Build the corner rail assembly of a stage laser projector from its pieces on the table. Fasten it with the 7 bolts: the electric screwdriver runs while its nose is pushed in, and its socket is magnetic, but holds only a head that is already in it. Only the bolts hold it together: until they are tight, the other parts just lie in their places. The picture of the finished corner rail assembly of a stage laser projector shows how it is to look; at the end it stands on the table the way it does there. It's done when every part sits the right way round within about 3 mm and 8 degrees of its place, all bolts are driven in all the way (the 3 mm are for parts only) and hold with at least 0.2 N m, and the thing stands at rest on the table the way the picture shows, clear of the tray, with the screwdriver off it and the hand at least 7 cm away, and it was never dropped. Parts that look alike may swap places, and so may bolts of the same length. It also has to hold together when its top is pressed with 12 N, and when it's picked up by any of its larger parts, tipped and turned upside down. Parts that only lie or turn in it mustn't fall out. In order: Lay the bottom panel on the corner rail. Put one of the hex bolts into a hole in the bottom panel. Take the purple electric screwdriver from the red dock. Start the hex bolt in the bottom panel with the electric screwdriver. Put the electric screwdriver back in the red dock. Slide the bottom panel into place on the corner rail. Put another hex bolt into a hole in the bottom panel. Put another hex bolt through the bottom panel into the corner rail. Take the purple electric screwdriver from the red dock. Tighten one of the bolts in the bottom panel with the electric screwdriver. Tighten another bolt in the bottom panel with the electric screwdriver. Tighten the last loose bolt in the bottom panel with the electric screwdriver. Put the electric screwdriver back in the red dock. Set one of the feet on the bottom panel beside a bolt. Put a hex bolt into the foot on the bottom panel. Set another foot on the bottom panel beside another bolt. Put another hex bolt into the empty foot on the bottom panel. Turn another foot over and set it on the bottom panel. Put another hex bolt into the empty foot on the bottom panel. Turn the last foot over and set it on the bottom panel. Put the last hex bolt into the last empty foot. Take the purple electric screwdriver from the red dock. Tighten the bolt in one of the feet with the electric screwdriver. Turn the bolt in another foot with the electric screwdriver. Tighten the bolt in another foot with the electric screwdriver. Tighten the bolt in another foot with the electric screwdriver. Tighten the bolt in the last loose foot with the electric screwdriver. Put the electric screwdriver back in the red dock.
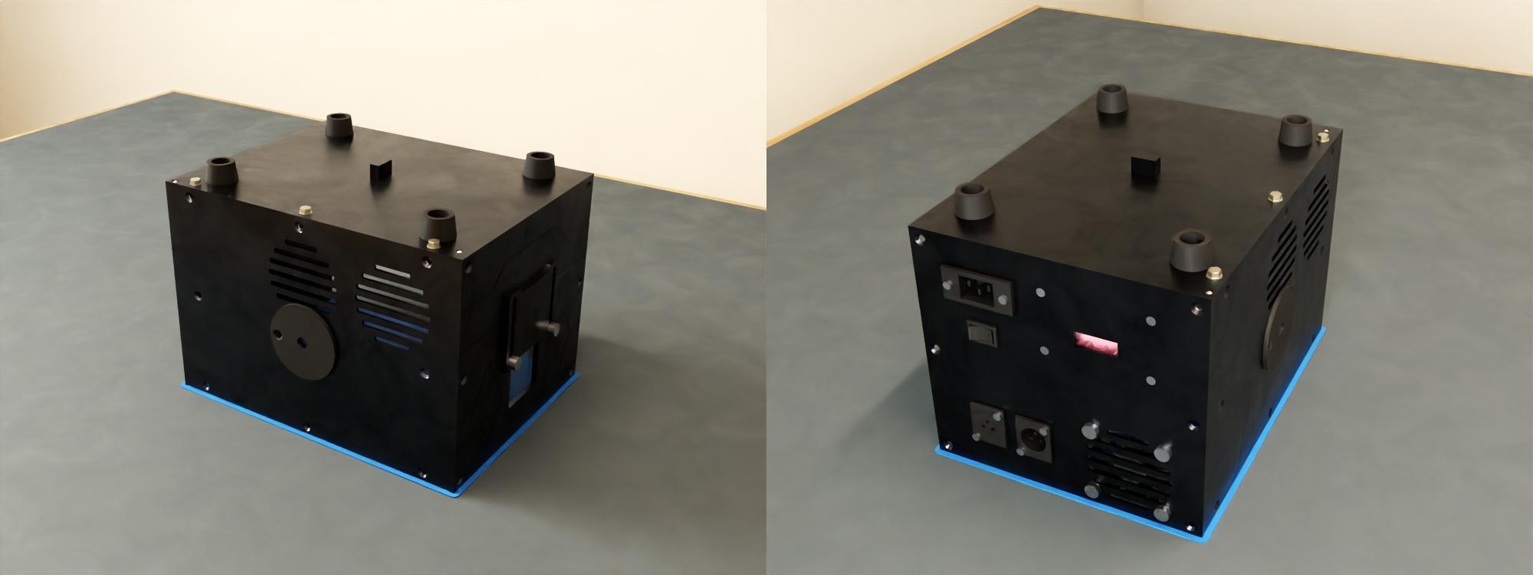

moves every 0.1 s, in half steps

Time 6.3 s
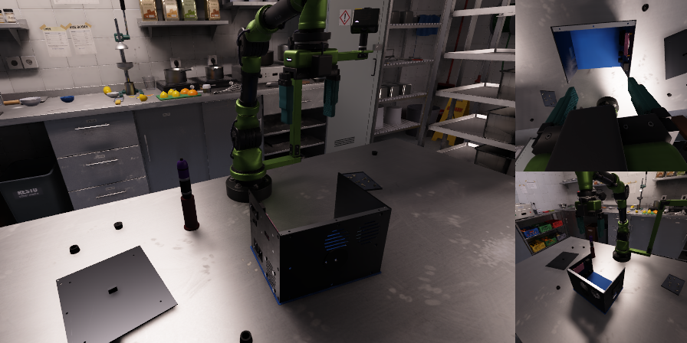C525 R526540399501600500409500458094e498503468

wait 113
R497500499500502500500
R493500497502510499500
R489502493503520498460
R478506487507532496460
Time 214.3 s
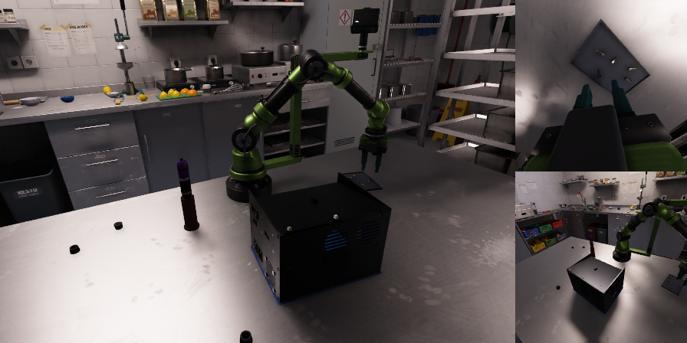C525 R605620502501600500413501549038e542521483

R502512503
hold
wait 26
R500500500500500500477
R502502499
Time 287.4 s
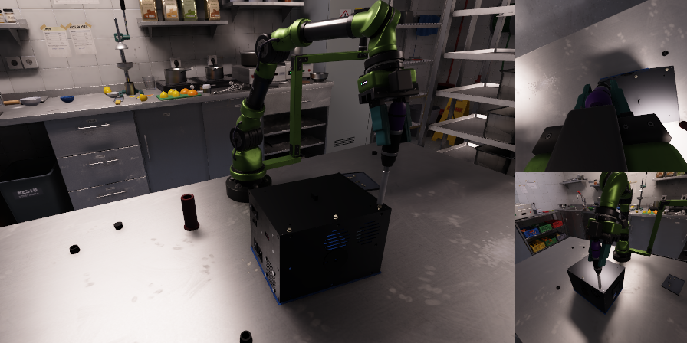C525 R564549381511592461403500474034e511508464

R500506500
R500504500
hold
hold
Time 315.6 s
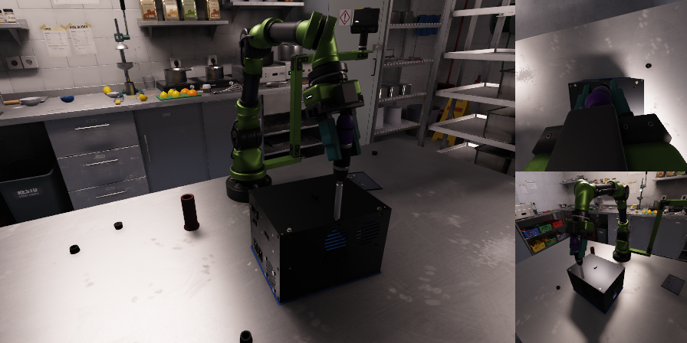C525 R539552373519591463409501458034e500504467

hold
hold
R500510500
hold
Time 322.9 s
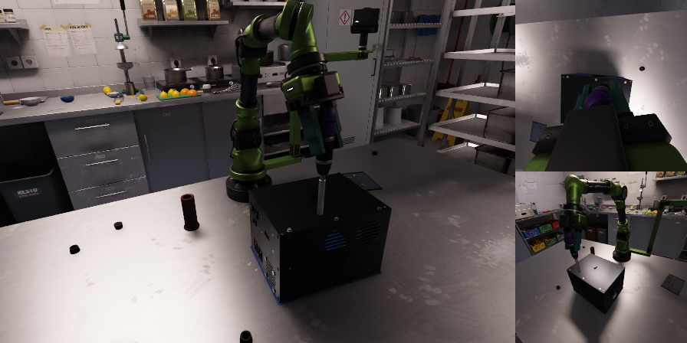C525 R528548372524592469418502443034e497504465

R441494491499470498500
R448500492499474498500
R460502492497482499500
R474502492498490501500
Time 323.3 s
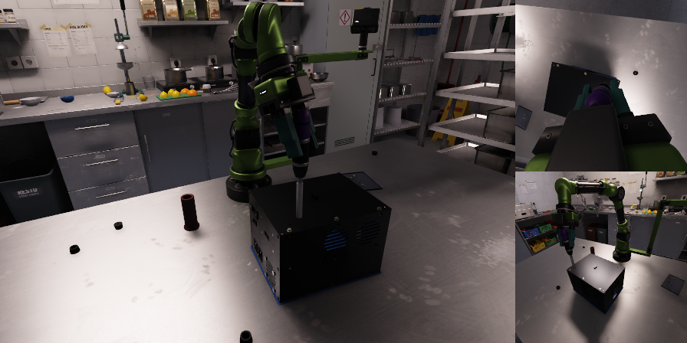C525 R519548370529591472428502430034e494505463

R488500496500494500500
R495500499
hold
hold
hold
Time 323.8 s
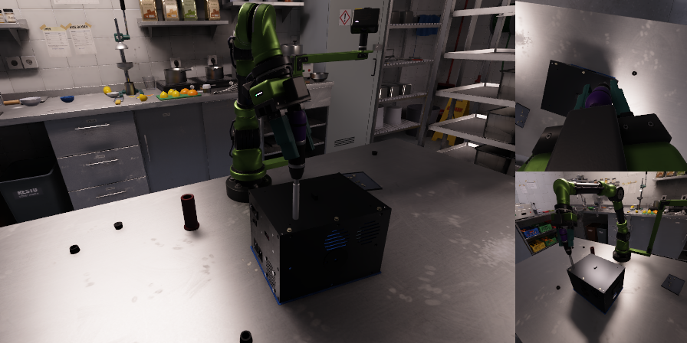C525 R518549370530591473429502429034e493505462

hold
hold
hold
R499498498
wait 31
R496500498
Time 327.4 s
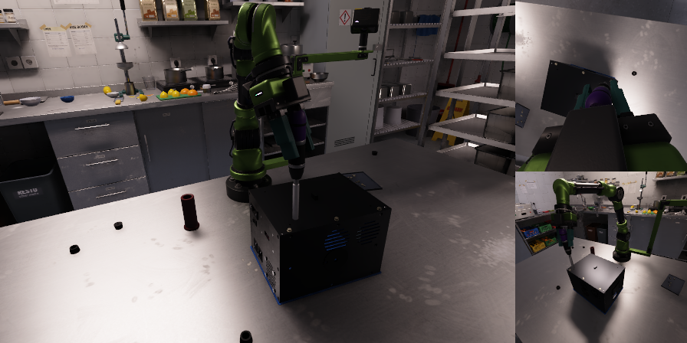C525 R517548370530591473429502429034e493505462

R492500491
R485504483
R482506478
R487508482
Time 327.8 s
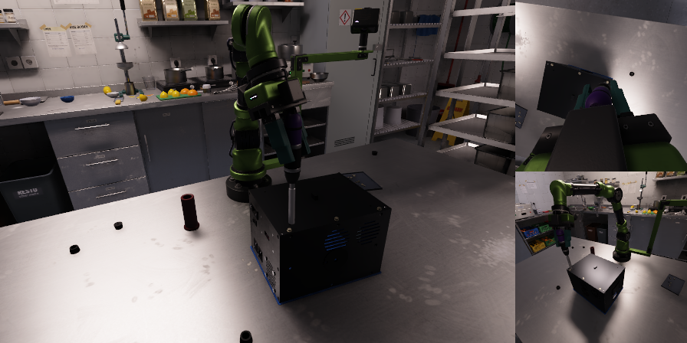C525 R515549366530591473429502429034e493506459

R492508491
R496510498
R497508499
R500502500
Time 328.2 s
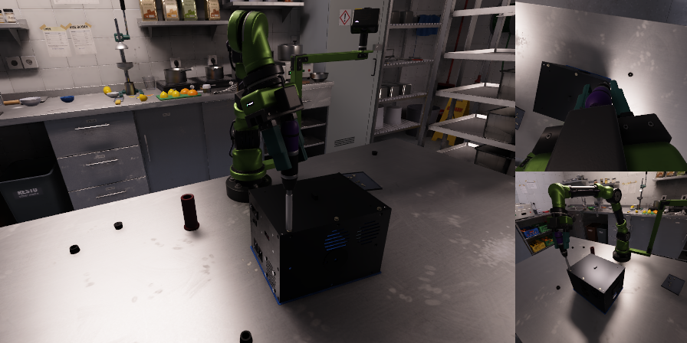C525 R514551365530591473429502429034e493507458

R500502500
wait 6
R500506500
R500508500
R500508500
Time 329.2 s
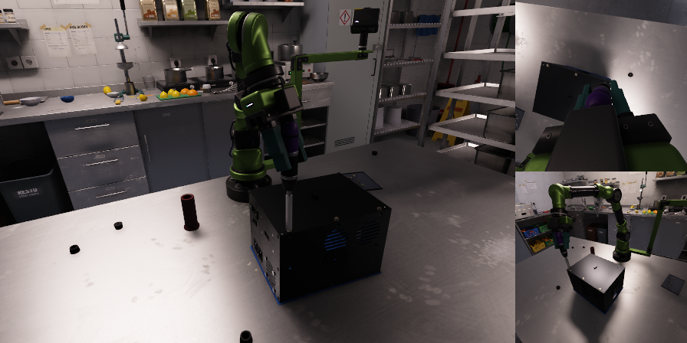C525 R514552365530591473429502429034e493507458

R500508500
R500508500
R498510501
hold
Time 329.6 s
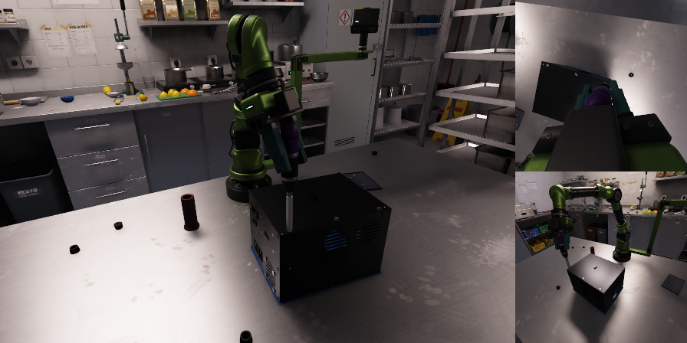C525 R514553365531591472430502429034e493507458

R498506501
R497508499
hold
R497510499
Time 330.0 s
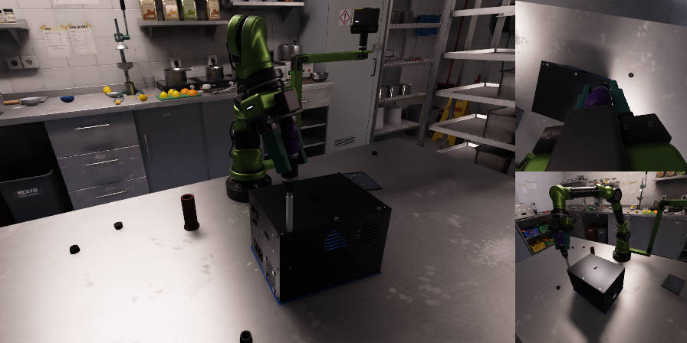C525 R514553366531591473430502428034e493506458

hold
R497510499
hold
R498510501
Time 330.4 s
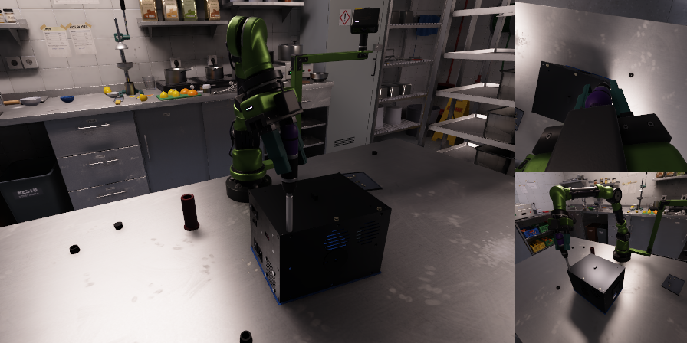C525 R514553365531591472430502429034e493506459

hold
R499512498
hold
hold
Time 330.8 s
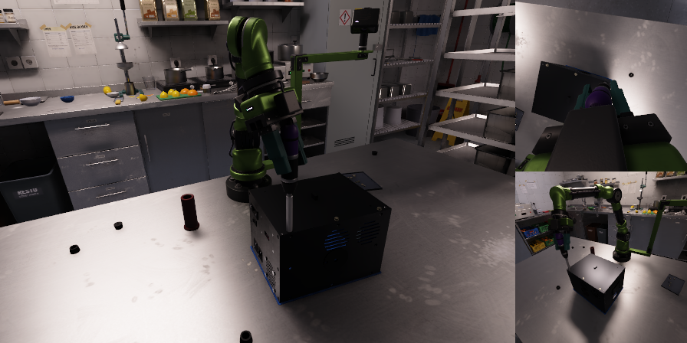C525 R514553365531591472430502429034e493506459

hold
hold
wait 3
Re492500498
hold
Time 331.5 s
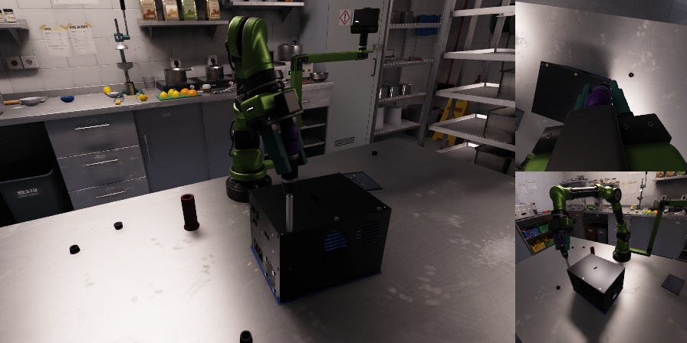C525 R514553365530591472430502429034e492506459

hold
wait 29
R497508499
R498504501
R500498500
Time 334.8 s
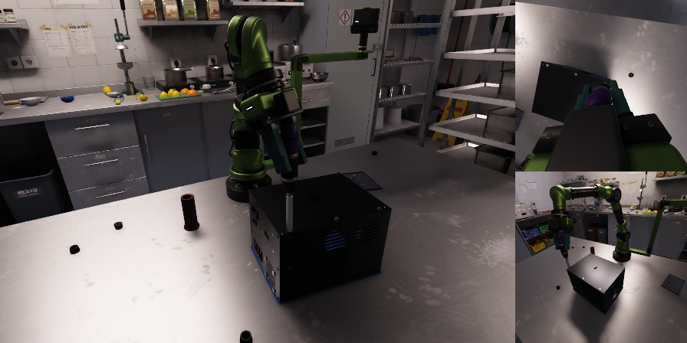C525 R514553366531591472430502429034e492506459

R505488501501502502500
R512480504503504501500
R529468508503506501500
R549464515504510500500
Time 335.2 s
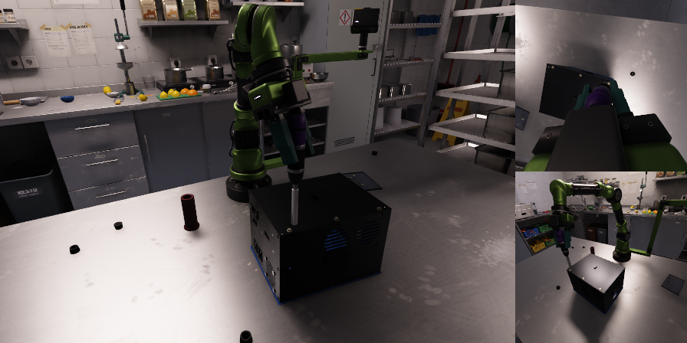C525 R518548367528592473427502432034e493506459

R564474520504516502500
R579482527502522503500
R590490532499524503500
R596498535500524500500
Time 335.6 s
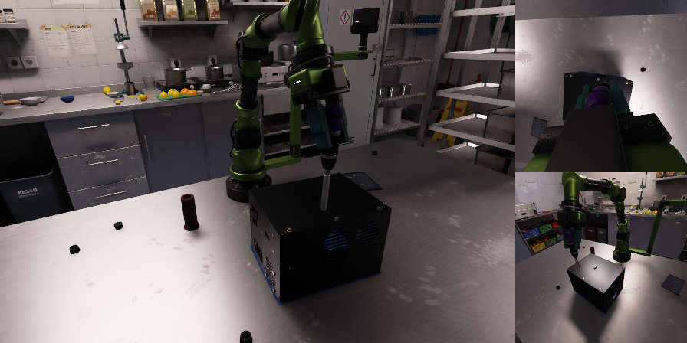C525 R535546373522593470417502444034e498505462

R593504535499522498500
R587506531497518499500
R572506526497514499500
R557508521498512497500
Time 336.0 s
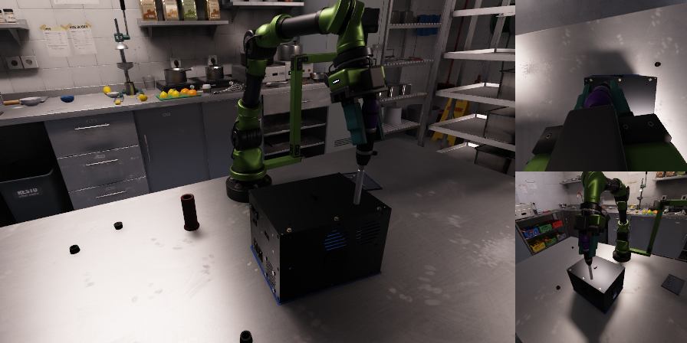C525 R552547380519592466411502455034e503505465

R539506514
R525504506499504498500
R513502502
R505500501
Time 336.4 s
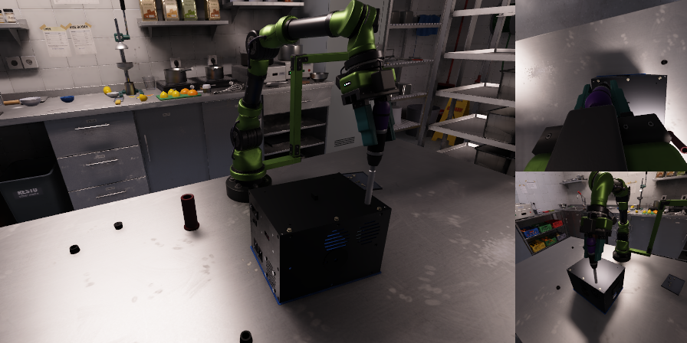C525 R557548381519592465409502458034e505505466

hold
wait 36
R503500501
R505500501
R514500501
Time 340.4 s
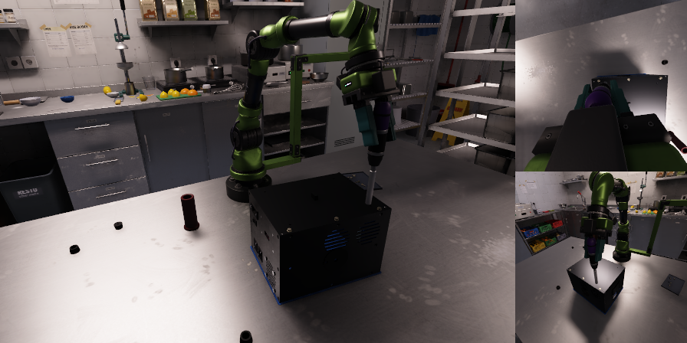C525 R557549381519592465409503458034e505505466

R523502500
R528506500
R526508501
R517506501498500501500
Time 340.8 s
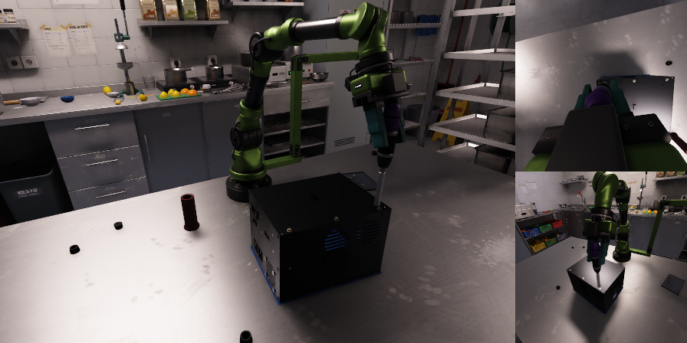C525 R562550381519592465409502458034e507507464

R507508500
R502508499500500500500
R500506500
hold
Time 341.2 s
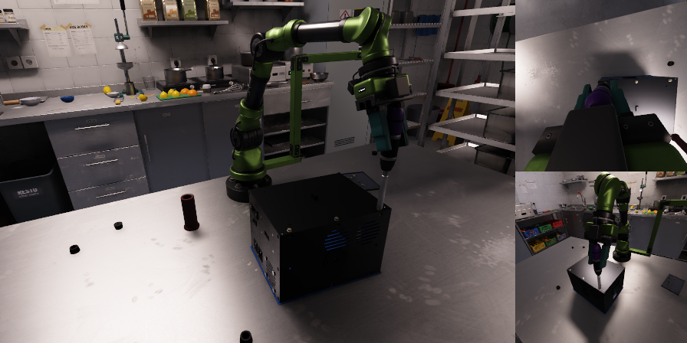C525 R564551381518592465409502458034e508507464

R498502501
hold
R500502500
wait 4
R500504500
R500506500
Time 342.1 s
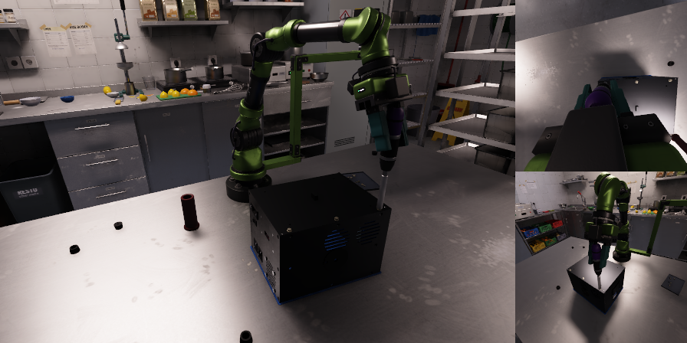C525 R564551381519592465409502458034e508507464

R500508500
R500508500
R498510501
hold
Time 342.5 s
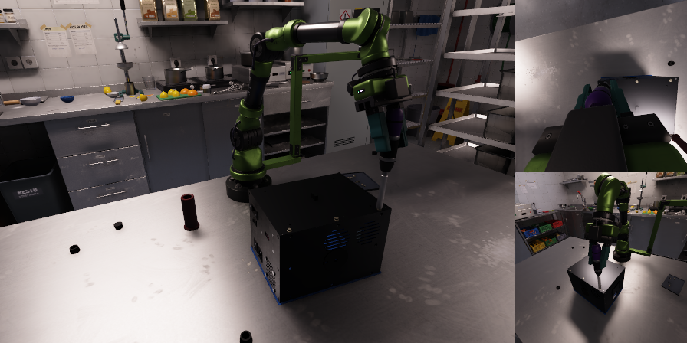C525 R564552381518592465409502458034e508507464

R500506500
R500506500
R500508500
R500510500
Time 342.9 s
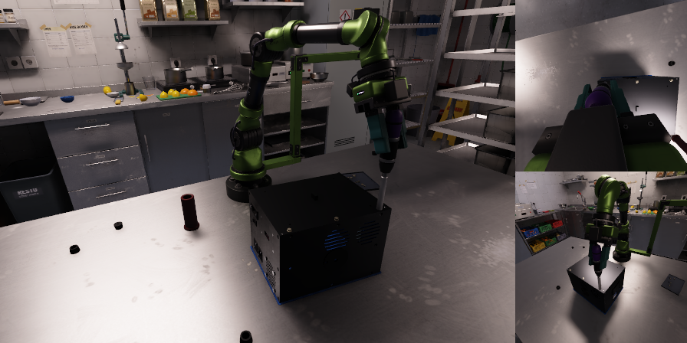C525 R564553381519592465410502457034e508506464

hold
R500508500
R500508500
R500510500
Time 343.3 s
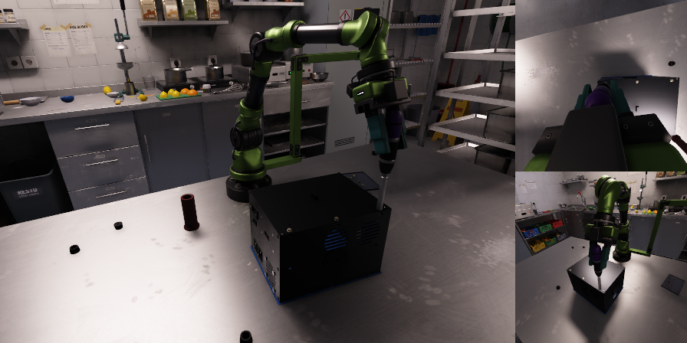C525 R564553381519592464409502458034e507506464

hold
hold
R500510500
hold
hold
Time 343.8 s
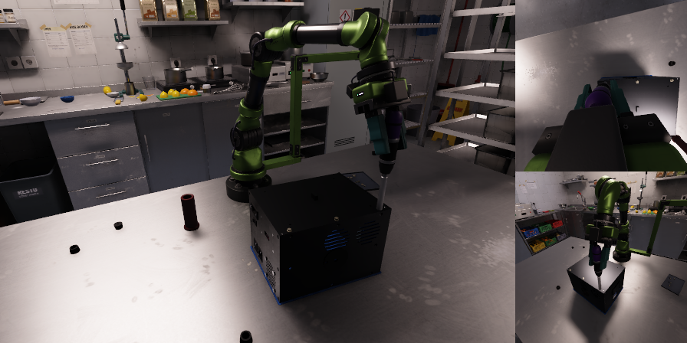C525 R564553381519592464409502458034e507506464

R500512500
hold
hold
hold
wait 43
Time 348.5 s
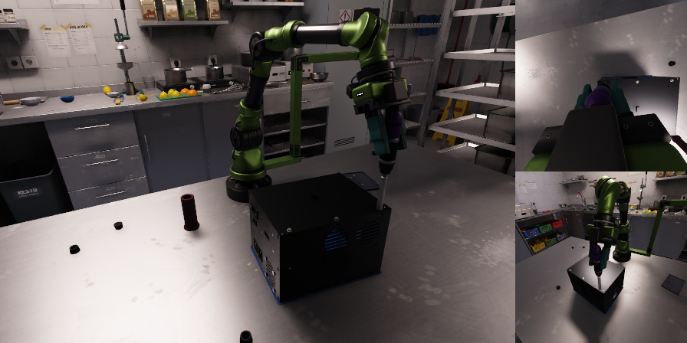C525 R564553382519591464409502458034e507506464

hold
hold
hold
hold
